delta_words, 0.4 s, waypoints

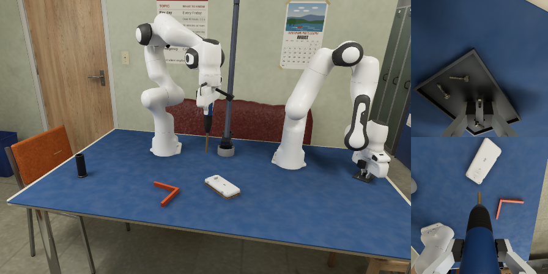R 20 315 1134, -1 100 0, -34 0 -94, 37. L 836 665 1228, 0 100 0, 18 0 -98, 9. Camera 681, 1 36 93, 100 -2 0

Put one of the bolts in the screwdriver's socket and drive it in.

R up 1 tipaway 0 close 10 L down 3 near 1 tipaway 0 open 1
